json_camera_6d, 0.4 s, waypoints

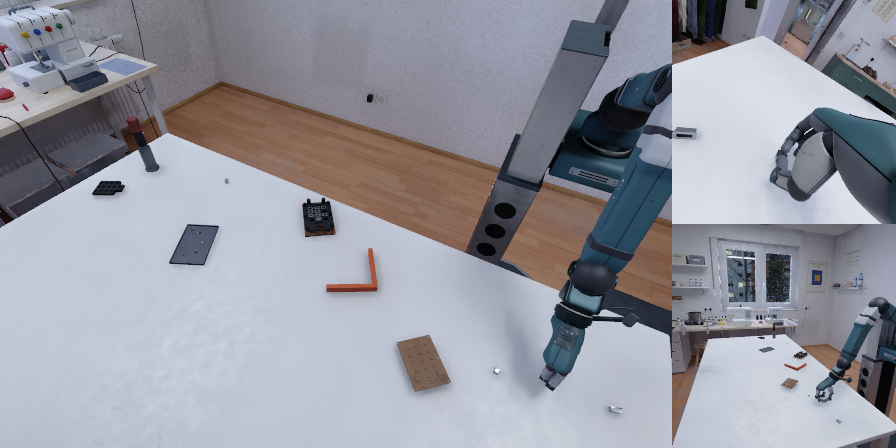R 458 326 754, 12 78 61, -68 51 -53, 0, tips 17 35 106, 19 56 108, 7 44 68. Base. Camera 780, 2 -70 -71
{"arm": {"position": [0.458, 0.326, 0.754], "rotation": [0.724, 0.351, -0.594, -0.680, 0.512, -0.525], "gripper": 0.000, "thumb": [0.017, 0.035, 0.106], "index": [0.019, 0.056, 0.108], "middle": [0.007, 0.044, 0.068]}, "base": [0.000, 0.000, 0.000]}

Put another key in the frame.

{"arm": {"position": [0.606, 0.336, 0.725], "rotation": [0.896, 0.204, -0.394, -0.427, 0.637, -0.642], "gripper": 0.000, "thumb": [0.017, 0.035, 0.105], "index": [0.019, 0.054, 0.107], "middle": [0.007, 0.044, 0.068]}, "base": [0.000, 0.000, 0.000]}
